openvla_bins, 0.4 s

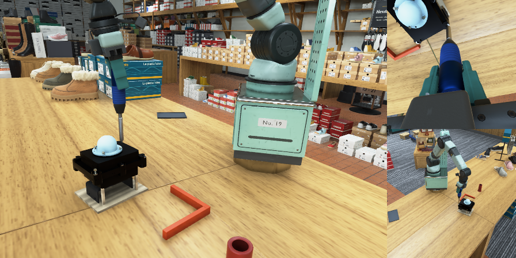R -189 -120 696, 15 90 41, -48 -30 82, 34. Camera 389, 4 -95 -32

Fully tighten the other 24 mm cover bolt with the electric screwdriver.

127 129 128 128 128 128 65
